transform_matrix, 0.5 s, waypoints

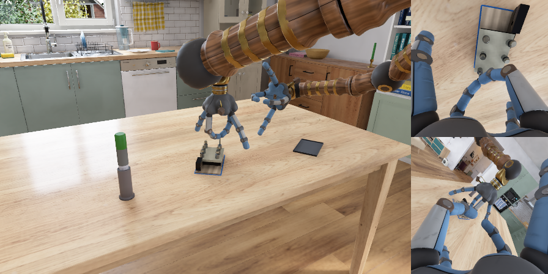R 713 -283 193, 0 100 0, 100 0 0, 19, tips 0 -19 162, 146 0 157, 0 20 163, -146 0 158. L 743 -74 81, -1 -3 -100, 0 100 -3, 0, tips 0 10 162, 127 0 171, 0 -10 162, -127 0 171. Base. Camera 19 726 524, 66 -65 -38, -70 -71 0
right matrix: 0.000 1.000 -0.002 0.713 0.003 0.002 1.000 -0.283 1.000 0.000 -0.003 0.193; gripper: 0.019; thumb: 0.000 -0.019 0.162; index: 0.146 0.000 0.157; middle: 0.000 0.020 0.163; ring: -0.146 0.000 0.158
left matrix: -1.000 -0.005 -0.009 0.743 -0.004 0.999 -0.033 -0.074 0.009 -0.033 -0.999 0.081; gripper: 0.000; thumb: 0.000 0.010 0.162; index: 0.127 0.000 0.171; middle: 0.000 -0.010 0.162; ring: -0.127 0.000 0.171
base: 0.000 0.000 0.000

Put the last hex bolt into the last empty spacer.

right matrix: -0.001 1.000 -0.003 0.713 0.003 0.003 1.000 -0.282 1.000 0.001 -0.003 0.193; gripper: 0.020; middle: 0.000 0.020 0.162; ring: -0.145 0.000 0.158
left matrix: -1.000 -0.005 -0.008 0.741 -0.004 0.999 -0.034 -0.074 0.008 -0.034 -0.999 0.080; thumb: 0.000 0.007 0.160; middle: 0.000 -0.006 0.160
